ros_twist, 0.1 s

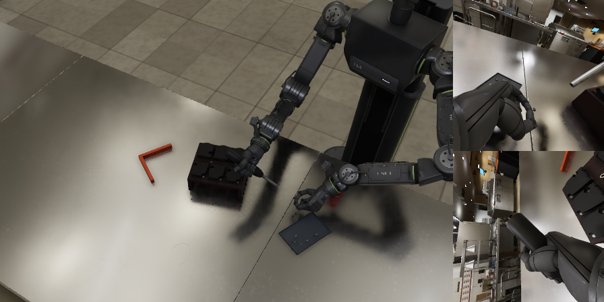R 732 -47 225, 73 64 24, 62 -45 -64, 0, tips 30 55 86, 17 30 60, 4 28 60, -7 25 56, -18 25 53. L 592 64 51, 24 -79 -57, -89 -41 20, 0, tips 15 -33 90, 16 -44 91, 6 -37 57, -8 -35 51, -17 -33 46. Base. Camera 1361 515 1326, -45 -46 -76, -71 71 0

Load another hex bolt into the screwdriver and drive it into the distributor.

right_twist: {linear: {x: 0.000, y: 0.000, z: 0.000}, angular: {x: 0.00, y: 0.00, z: 0.00}}
right_gripper: {position: 0.000}
right_thumb: {thumb_x: 0.000, thumb_y: 0.000, thumb_z: 0.000}
right_index: {index_x: 0.000, index_y: 0.000, index_z: 0.000}
right_middle: {middle_x: 0.000, middle_y: 0.000, middle_z: 0.000}
right_ring: {ring_x: 0.000, ring_y: 0.000, ring_z: 0.000}
right_little: {little_x: 0.000, little_y: 0.000, little_z: 0.000}
left_twist: {linear: {x: 0.010, y: -0.016, z: 0.016}, angular: {x: -0.03, y: -0.03, z: 0.00}}
left_gripper: {position: 0.000}
left_thumb: {thumb_x: 0.000, thumb_y: 0.000, thumb_z: 0.000}
left_index: {index_x: 0.000, index_y: 0.000, index_z: 0.000}
left_middle: {middle_x: 0.000, middle_y: 0.000, middle_z: 0.000}
left_ring: {ring_x: 0.000, ring_y: 0.000, ring_z: 0.000}
left_little: {little_x: 0.000, little_y: 0.000, little_z: 0.000}
cmd_vel: {linear: {x: 0.000, y: 0.000}, angular: {z: 0.00}}
